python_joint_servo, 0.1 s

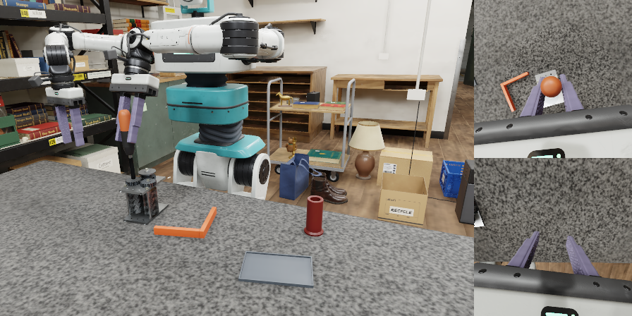R joints 109 64 -115 119 -86 80 59, 391 -290 178, 0 0 -100, -11 -99 0, 60. L joints 93 13 -90 110 71 -93 96, 440 -7 228, 39 0 -92, 0 -100 0, 31. Torso joints 384. Base. Camera 1063 647 451, -84 -44 -32, -45 89 -3
right.servo_j([1.909, 1.119, -2.009, 2.075, -1.508, 1.389, 1.030])
right.gripper.move(0.060)
left.servo_j([1.625, 0.229, -1.563, 1.915, 1.234, -1.621, 1.679])
left.gripper.move(0.031)
torso.move(0.384)
base.move(0.000, 0.000, 0.000)

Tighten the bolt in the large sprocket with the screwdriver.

right.servo_j([1.919, 1.122, -2.004, 2.078, -1.499, 1.400, 1.029])
left.servo_j([1.665, 0.231, -1.545, 1.914, 1.281, -1.629, 1.673])
left.gripper.move(0.000)
torso.move(0.379)
